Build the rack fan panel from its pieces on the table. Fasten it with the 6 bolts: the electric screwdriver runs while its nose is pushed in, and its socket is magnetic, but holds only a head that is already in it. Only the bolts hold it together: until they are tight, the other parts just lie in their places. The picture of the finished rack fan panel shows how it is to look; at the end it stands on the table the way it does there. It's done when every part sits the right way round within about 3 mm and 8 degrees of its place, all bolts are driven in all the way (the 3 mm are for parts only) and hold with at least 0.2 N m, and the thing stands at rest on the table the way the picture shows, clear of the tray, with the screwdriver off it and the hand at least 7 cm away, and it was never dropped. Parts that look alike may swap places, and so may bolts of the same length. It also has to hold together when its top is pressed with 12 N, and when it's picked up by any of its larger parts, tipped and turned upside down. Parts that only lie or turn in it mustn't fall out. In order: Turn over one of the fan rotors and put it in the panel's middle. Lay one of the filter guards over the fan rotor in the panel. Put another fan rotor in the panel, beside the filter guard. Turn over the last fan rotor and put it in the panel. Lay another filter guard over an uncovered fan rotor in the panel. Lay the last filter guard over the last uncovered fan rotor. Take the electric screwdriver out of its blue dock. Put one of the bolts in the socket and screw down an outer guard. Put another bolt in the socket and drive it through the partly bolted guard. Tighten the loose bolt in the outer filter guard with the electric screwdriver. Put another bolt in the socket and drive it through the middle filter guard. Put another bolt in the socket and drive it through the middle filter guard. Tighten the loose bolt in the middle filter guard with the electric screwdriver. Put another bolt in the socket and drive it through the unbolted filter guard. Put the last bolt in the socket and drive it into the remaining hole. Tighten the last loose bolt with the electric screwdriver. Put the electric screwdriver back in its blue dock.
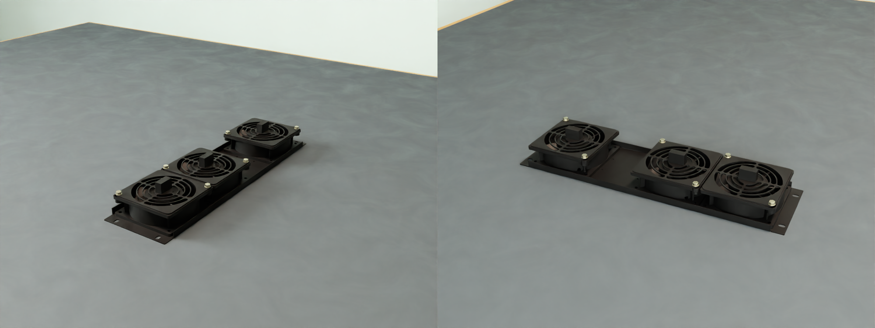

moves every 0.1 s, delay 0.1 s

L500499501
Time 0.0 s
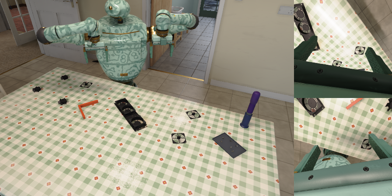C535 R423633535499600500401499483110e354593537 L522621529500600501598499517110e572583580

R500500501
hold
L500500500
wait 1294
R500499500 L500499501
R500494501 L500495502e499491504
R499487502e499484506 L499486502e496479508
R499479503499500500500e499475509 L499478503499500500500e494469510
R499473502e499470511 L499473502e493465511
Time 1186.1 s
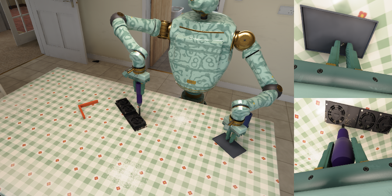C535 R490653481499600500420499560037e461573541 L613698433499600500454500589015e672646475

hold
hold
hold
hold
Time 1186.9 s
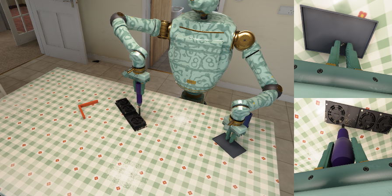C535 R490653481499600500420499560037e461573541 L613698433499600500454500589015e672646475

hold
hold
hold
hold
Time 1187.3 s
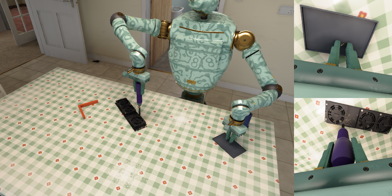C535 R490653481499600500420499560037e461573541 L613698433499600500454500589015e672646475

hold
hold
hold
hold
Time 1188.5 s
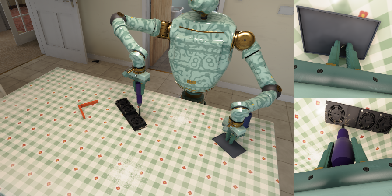C535 R490653481499600500420500560037e461573541 L613700433500600500457500590015e671647476

hold
hold
hold
hold
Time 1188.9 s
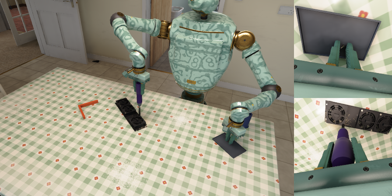C535 R490653481499600500420500560037e461573541 L613700433500600500456500590015e671647476

hold
hold
hold
hold
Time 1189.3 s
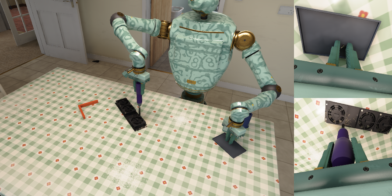C535 R490653481499600500420500560037e461573541 L613700433500600500456500590015e671647476

hold
hold
hold
hold
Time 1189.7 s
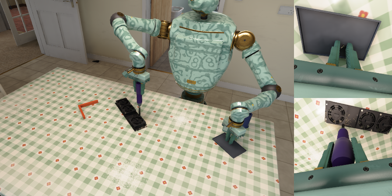C535 R490653481499600500420499560037e461573541 L613700433500600500456500590015e671647476

hold
hold
hold
hold
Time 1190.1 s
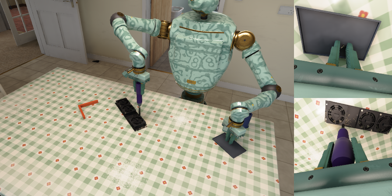C535 R490653481499600500420499560037e461573541 L613700433500600500456500590015e671647476

hold
hold
hold
hold
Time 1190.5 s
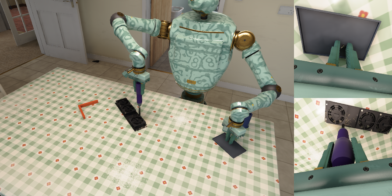C535 R490653481499600500420499560037e461573541 L613700433500600500456500590015e671647476

hold
hold
hold
hold
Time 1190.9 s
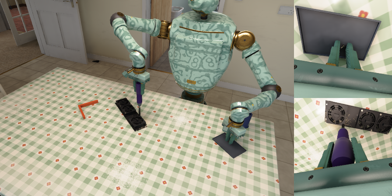C535 R490653481499600500420499560037e461573541 L613700433500600500456500590015e671647476

hold
hold
hold
hold
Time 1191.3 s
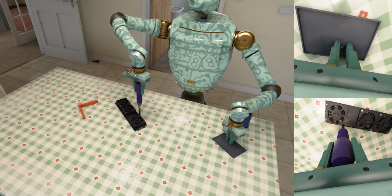C535 R490653481499600500420499560037e461573541 L613700433500600500456500590015e671647476

hold
hold
hold
hold
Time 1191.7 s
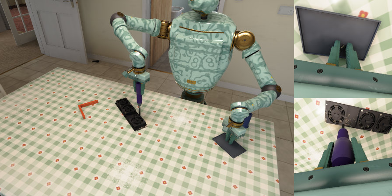C535 R490653481499600500420500560037e461573541 L613700433500600500456500590015e671647476

hold
hold
L500500500500500500497
L500500500500500500496
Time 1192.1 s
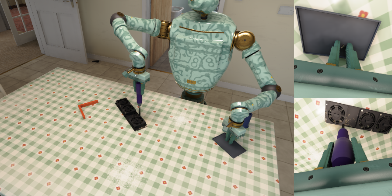C535 R490653481499600500420500560037e461573541 L613701433500600500456500590015e671647476

hold
L500499501500500500497
hold
hold
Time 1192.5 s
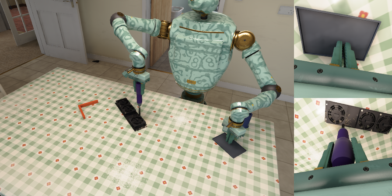C535 R490653481499600500420499560037e461573541 L613701433500600500456500590007e671647476

hold
hold
hold
hold
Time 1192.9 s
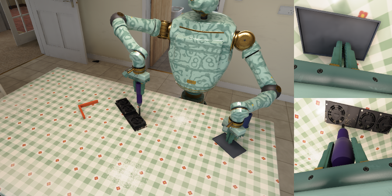C535 R490653481499600500420500560037e461573541 L613700433500600500456500590007e671647476

hold
hold
hold
hold
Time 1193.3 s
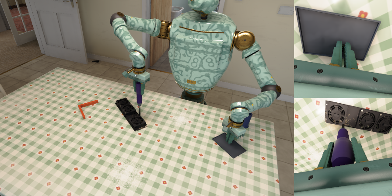C535 R490653481499600500420500560037e461573541 L613700433500600500456500590007e671647476

hold
hold
hold
hold
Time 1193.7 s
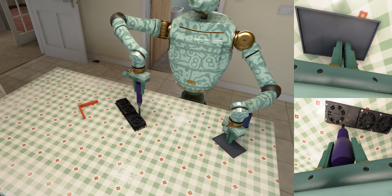C535 R490653481499600500420500560037e461573541 L613700433500600500456500590007e671647476

L501500500
L501499498
L501499497
L500499497
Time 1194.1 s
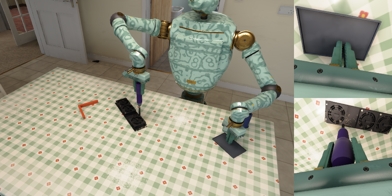C535 R490653481499600500420500560037e461573541 L613700432500600500456500590007e671646475

L500499497500500500509
hold
hold
hold
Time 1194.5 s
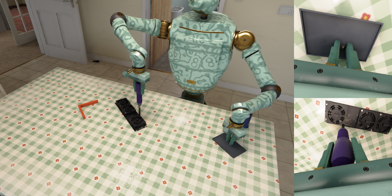C535 R490653481499600500420500560037e461573541 L613700431500600500456500590016e670646475

hold
hold
hold
hold
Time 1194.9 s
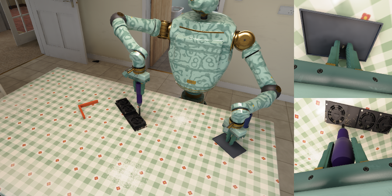C535 R490653481499600500420499560037e461573541 L613700431500600500456500590016e670646475

L501498501
L501495501
L502494501
L504494502
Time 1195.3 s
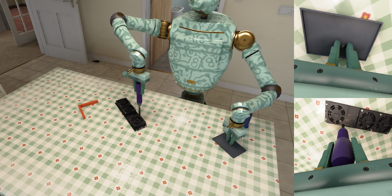C535 R490653481499600500420499560037e461573541 L613699431500600500456500590016e671646475

L506496504
L506498504
L505498504
L503499503
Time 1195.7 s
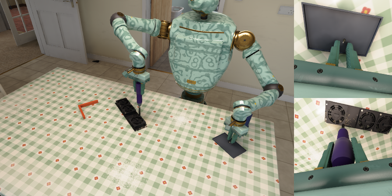C535 R490653481499600500420499560037e461573541 L615698433500600500456500590016e674644476

hold
hold
hold
hold
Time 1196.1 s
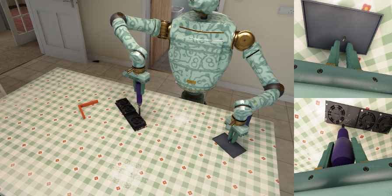C535 R490653481499600500420499560037e461573541 L616698433500600500456500590016e674644476

hold
hold
hold
hold
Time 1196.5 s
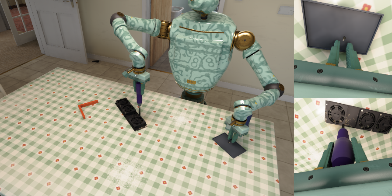C535 R490653481499600500420500560037e461573541 L616698433500600500456500590016e674644476

hold
hold
hold
hold
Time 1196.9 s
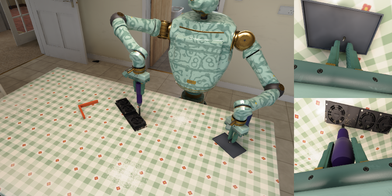C535 R490653481499600500420500560037e461573541 L616698433500600500456500590016e674644476

hold
hold
hold
hold
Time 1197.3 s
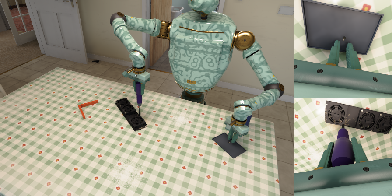C535 R490653481499600500420500560037e461573541 L616698433500600500456500590016e674644476

hold
hold
hold
hold
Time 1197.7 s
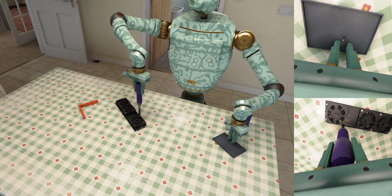C535 R490653481499600500420500560037e461573541 L616698433500600500456500590016e674644476

hold
hold
hold
hold
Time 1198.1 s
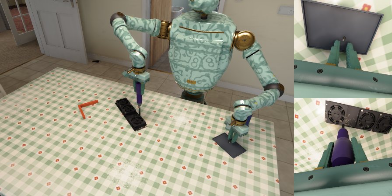C535 R490653481499600500420499560037e461573541 L616698433500600500456500590016e674644476

hold
hold
hold
hold
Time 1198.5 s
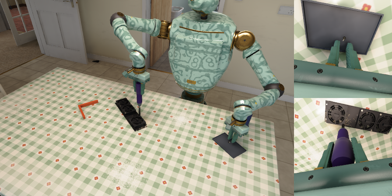C535 R490653481499600500420499560037e461573541 L616698433500600500456500590016e674644476

hold
hold
hold
hold
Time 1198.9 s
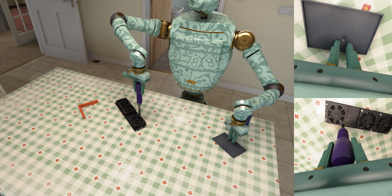C535 R490653481499600500420500560037e461573541 L616698433500600500456500590016e674644476

hold
hold
hold
hold
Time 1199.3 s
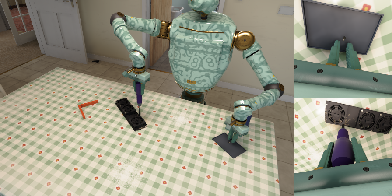C535 R490653481499600500420500560037e461573541 L616698433500600500456500590016e674644476

L500500500500500501497
L500502500500501501509
L500503499500502500497
L500504499500502500500
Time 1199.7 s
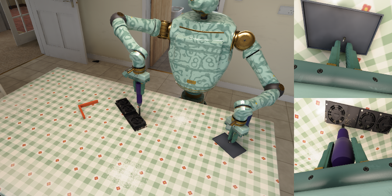C535 R490653481499600500420499560037e461573541 L616698433499600501457499590015e674645476

L499505500
L499504501
L500502501
hold
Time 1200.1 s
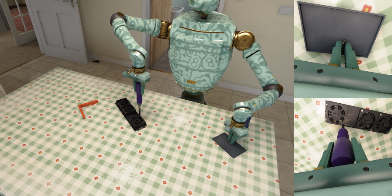C535 R490653481499600500420499560037e461573541 L615700433499600501458499591009e673646476

L500500500
hold
hold
hold
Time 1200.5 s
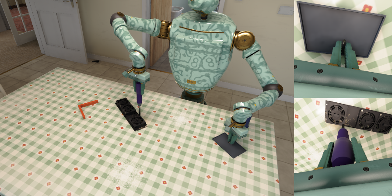C535 R490653481499600499420500560037e461573541 L615701433499600501458499591009e673646476

hold
hold
hold
hold
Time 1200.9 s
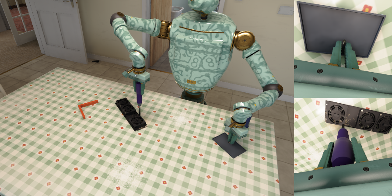C535 R490653481499600499420500560037e461573541 L615701433499600501458499591009e673646476

hold
hold
hold
hold
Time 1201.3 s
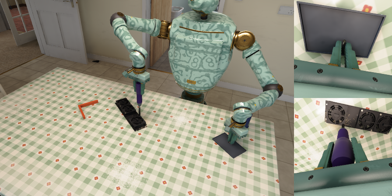C535 R490653481499600499420500560037e461573541 L615701433499600501458499591009e673646476

hold
hold
hold
hold
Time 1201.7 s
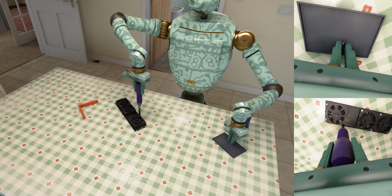C535 R490653481499600500420500560037e461573541 L615701433499600501458499591009e673646476

hold
hold
hold
hold
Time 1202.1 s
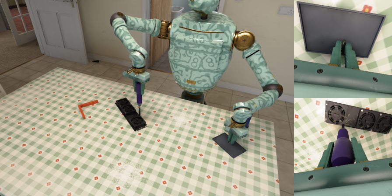C535 R490653481499600500420500560037e461573541 L615701433499600501458499591009e673646476

hold
hold
hold
hold
